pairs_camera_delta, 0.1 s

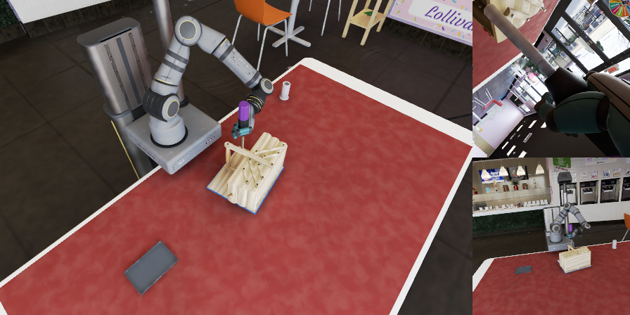R -24 -83 912, -89 41 -22, 46 74 -49, 0, tips 31 55 86, 16 29 61, 5 28 60. Base. Camera 946, 1 -61 -79

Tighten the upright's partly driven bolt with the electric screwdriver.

position x=+54 y=+25 z=-19 rotation rx=+0.2 ry=+0.0 rz=-0.7 thumb thumb_x=-2 thumb_y=+7 thumb_z=-4 index index_x=+2 index_y=+8 index_z=-18 middle middle_x=+0 middle_y=+10 middle_z=-14 | base forward=+0 left=+0 turn_left=+0.0
